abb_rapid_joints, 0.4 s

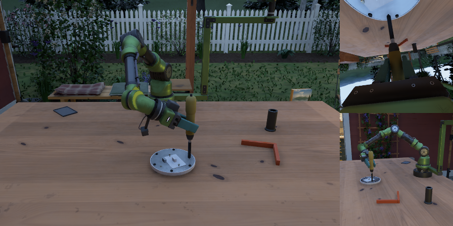R joints 26 52 30 76 5 97 -148, 468 111 147, -22 84 -49, -97 -25 1, 33. Camera 1311 31 539, -92 1 -38, 1 100 0
MoveAbsJ [26.0,51.5,30.2,75.8,4.6,96.8,-148.4], vmax, fine, tool0;
g_MoveTo 33.1;

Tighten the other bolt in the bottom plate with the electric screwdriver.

MoveAbsJ [26.1,51.6,30.2,76.1,4.7,96.2,-148.6], vmax, fine, tool0;
g_MoveTo 0.0;
